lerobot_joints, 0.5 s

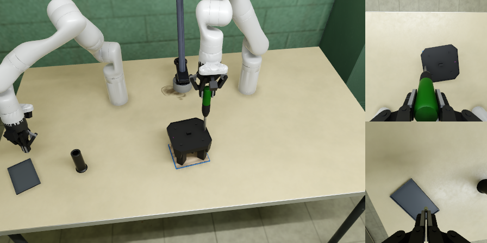R joints -13 40 50 98 137 -56 68, 436 -665 135, 13 -2 -99, 21 98 0, 2. L joints 74 30 65 75 -28 92 -13, 428 42 339, -2 -1 -100, 0 -100 1, 31. Camera 1292 -143 1121, -68 7 -73, 12 99 -1
{"right_j1.pos": -12.9, "right_j2.pos": 40.0, "right_j3.pos": 50.4, "right_j4.pos": 97.9, "right_j5.pos": 136.8, "right_j6.pos": -56.4, "right_j7.pos": 67.6, "right_grip.pos": 2, "left_j1.pos": 73.8, "left_j2.pos": 30.4, "left_j3.pos": 64.5, "left_j4.pos": 74.8, "left_j5.pos": -28.0, "left_j6.pos": 91.9, "left_j7.pos": -13.1, "left_grip.pos": 37}

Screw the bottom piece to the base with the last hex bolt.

{"right_j1.pos": 4.7, "right_j2.pos": 41.7, "right_j3.pos": 64.3, "right_j4.pos": 97.3, "right_j5.pos": 143.3, "right_j6.pos": -72.5, "right_j7.pos": 38.2, "right_grip.pos": 0, "left_j1.pos": 74.1, "left_j2.pos": 30.4, "left_j3.pos": 64.6, "left_j4.pos": 75.5, "left_j5.pos": -28.0, "left_j6.pos": 91.1, "left_j7.pos": -13.0, "left_grip.pos": 0}
